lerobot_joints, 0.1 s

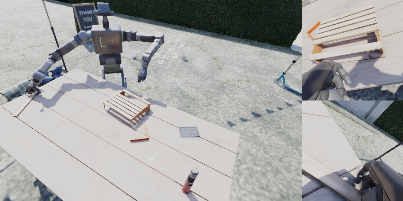R joints 34 60 -29 60 28 -82 93, 410 -692 2, 0 0 -100, -18 -98 0, 27, tips 16 17 107, 16 76 108, 6 43 74, -10 41 66, -21 39 59. L joints 104 61 -114 101 92 -48 20, 481 267 128, -25 -7 -97, -91 37 20, 21, tips 16 -21 107, 17 -72 108, 6 -44 74, -10 -40 66, -21 -39 60. Torso joints 272. Base. Camera 1724 85 948, -74 18 -65, 20 98 5
{"right_j1.pos": 33.5, "right_j2.pos": 60.0, "right_j3.pos": -29.1, "right_j4.pos": 60.1, "right_j5.pos": 27.9, "right_j6.pos": -81.6, "right_j7.pos": 93.2, "right_grip.pos": 28, "right_thumb_x.pos": 15.8, "right_thumb_y.pos": 17.5, "right_thumb_z.pos": 106.7, "right_index_x.pos": 16.1, "right_index_y.pos": 76.0, "right_index_z.pos": 107.7, "right_middle_x.pos": 6.3, "right_middle_y.pos": 43.2, "right_middle_z.pos": 74.3, "right_ring_x.pos": -9.8, "right_ring_y.pos": 40.6, "right_ring_z.pos": 66.0, "right_little_x.pos": -21.0, "right_little_y.pos": 39.5, "right_little_z.pos": 59.2, "left_j1.pos": 104.2, "left_j2.pos": 61.2, "left_j3.pos": -114.3, "left_j4.pos": 101.4, "left_j5.pos": 92.4, "left_j6.pos": -47.8, "left_j7.pos": 20.5, "left_grip.pos": 22, "left_thumb_x.pos": 16.3, "left_thumb_y.pos": -21.4, "left_thumb_z.pos": 106.7, "left_index_x.pos": 16.6, "left_index_y.pos": -72.1, "left_index_z.pos": 108.0, "left_middle_x.pos": 6.2, "left_middle_y.pos": -43.7, "left_middle_z.pos": 74.0, "left_ring_x.pos": -9.8, "left_ring_y.pos": -40.4, "left_ring_z.pos": 65.7, "left_little_x.pos": -21.3, "left_little_y.pos": -39.2, "left_little_z.pos": 59.6, "t1.pos": 272.4, "forward.pos": 0.0, "left.pos": 0.0, "turn_left.pos": 0.0}

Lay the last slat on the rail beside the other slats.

{"right_j1.pos": 33.6, "right_j2.pos": 59.8, "right_j3.pos": -29.1, "right_j4.pos": 59.9, "right_j5.pos": 27.8, "right_j6.pos": -81.5, "right_j7.pos": 93.2, "right_grip.pos": 29, "right_thumb_x.pos": 15.7, "right_thumb_y.pos": 17.3, "right_thumb_z.pos": 106.6, "right_index_x.pos": 16.3, "right_index_y.pos": 75.8, "right_index_z.pos": 108.1, "right_middle_x.pos": 6.3, "right_middle_y.pos": 43.2, "right_middle_z.pos": 74.5, "right_ring_x.pos": -9.9, "right_ring_y.pos": 40.5, "right_ring_z.pos": 65.5, "right_little_x.pos": -20.9, "right_little_y.pos": 39.5, "right_little_z.pos": 59.3, "left_j1.pos": 104.2, "left_j2.pos": 61.2, "left_j3.pos": -114.3, "left_j4.pos": 101.4, "left_j5.pos": 92.4, "left_j6.pos": -47.8, "left_j7.pos": 20.5, "left_grip.pos": 22, "left_thumb_x.pos": 16.5, "left_thumb_y.pos": -21.8, "left_thumb_z.pos": 106.7, "left_index_x.pos": 16.5, "left_index_y.pos": -72.1, "left_index_z.pos": 108.0, "left_middle_x.pos": 6.2, "left_middle_y.pos": -43.7, "left_middle_z.pos": 73.9, "left_ring_x.pos": -9.8, "left_ring_y.pos": -40.4, "left_ring_z.pos": 65.7, "left_little_x.pos": -21.2, "left_little_y.pos": -39.3, "left_little_z.pos": 59.8, "t1.pos": 272.4, "forward.pos": 0.0, "left.pos": 0.0, "turn_left.pos": 0.0}
